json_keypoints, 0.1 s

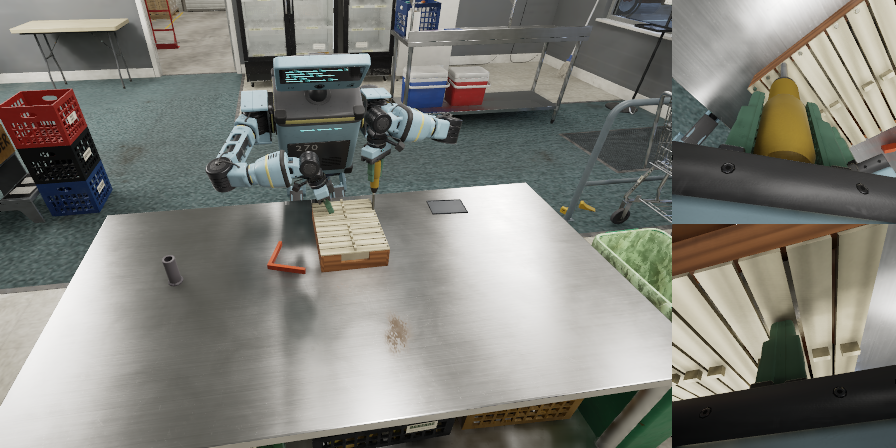R 431 6 852, 2 34 -94, -100 1 -2, 0. L 430 168 984, 0 1 -100, 65 -76 0, 37. Base. Camera 1625 -145 1681, -79 11 -60, 14 99 0
{"right": {"points": [429.0, -34.9, 964.5, 441.0, 6.1, 851.9, 421.0, 6.2, 851.6]}, "left": {"points": [430.4, 167.3, 1104.3, 448.9, 146.3, 984.2, 412.0, 189.7, 984.5]}, "base": [0.0, 0.0, 0.000]}

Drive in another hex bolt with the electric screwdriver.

{"right": {"points": [429.7, -34.3, 960.8, 441.1, 6.2, 848.0, 421.2, 6.3, 847.7]}, "left": {"points": [430.2, 167.5, 1097.4, 445.7, 150.0, 977.4, 415.2, 186.0, 977.5]}}
